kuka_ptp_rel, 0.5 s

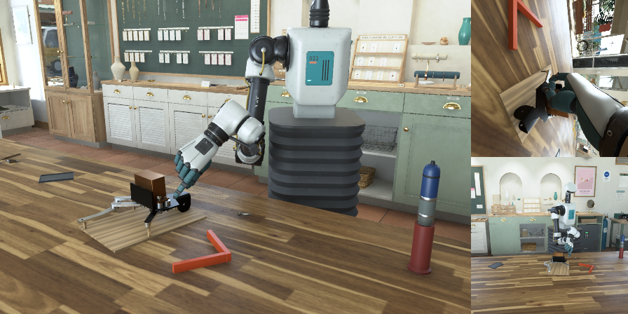R joints 13 7 111 -32 -94 -3, 422 -389 106, -25 -53 -81, 94 -34 -7, 0, tips 33 78 94, 29 110 121, 5 41 64, -10 38 59, -21 37 55. Torso joints 308. Base. Camera 1469 -175 474, -96 -7 -27, -7 100 0

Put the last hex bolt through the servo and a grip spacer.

PTP_REL {A1 -3.45, A2 2.56, A3 -0.58, A4 2.31, A5 2.72, A6 3.24}
